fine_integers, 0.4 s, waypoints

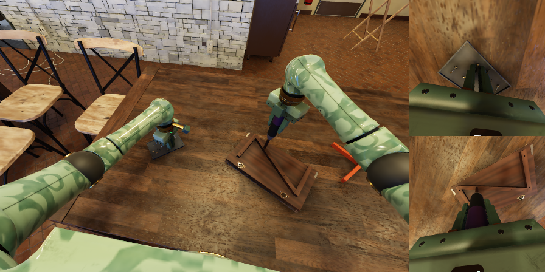R 555 -171 944, 0 0 -100, -71 -71 0, 33. L 525 229 775, 0 0 -100, -95 32 0, 9. Base. Camera 129 13 1395, 60 10 -79, 16 -99 0
55525,-17139,94436,-29005,12038,64,3325,52546,22914,77504,18302,-25509,-61,912,0,0,0

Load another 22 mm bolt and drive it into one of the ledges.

55585,-17232,93865,-28986,12033,59,2240,52598,22890,77452,18087,-25615,-8,149,-1,45,0
